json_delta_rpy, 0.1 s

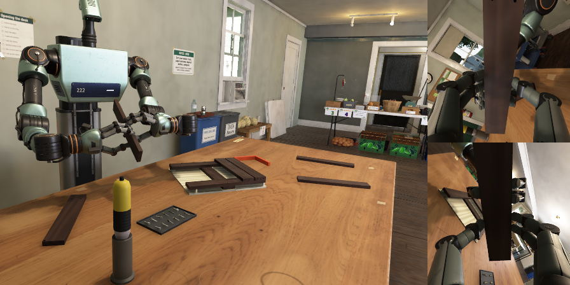R 626 -110 955, 17 98 5, 47 -12 87, 43, tips 0 -32 146, 12 28 146, -12 28 147. L 583 -85 978, -17 -98 -3, -48 11 -87, 41, tips 0 29 145, 12 -30 146, -12 -30 146. Base. Camera 1528 -589 1168, -70 68 -21, 69 72 5

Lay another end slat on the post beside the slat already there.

{"right": {"grip": 0.37, "thumb": {"thumb_x": 0.0, "thumb_y": -2.1, "thumb_z": 0.4}, "index": {"index_x": 0.0, "index_y": 1.4, "index_z": 0.3}, "middle": {"middle_x": 0.0, "middle_y": 1.6, "middle_z": 0.4}}, "left": {"grip": 0.21}}
